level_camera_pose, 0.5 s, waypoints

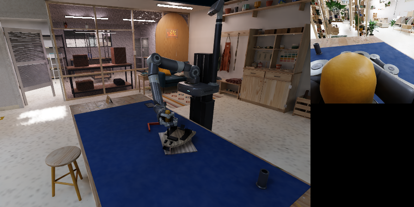R 86 478 963, 22 1 -98, -98 3 -21, 0, tips 0 -11 173, 30 -42 62, 0 4 175, -30 -41 63. Base. Camera 690, -1 33 94, 100 2 0
R522620491522501402402503479000t500500500i500500500m500500500r500500500 B500500500

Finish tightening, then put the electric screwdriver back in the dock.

R522614491522502402402503478000t500526489i500550462m500488350r500552460
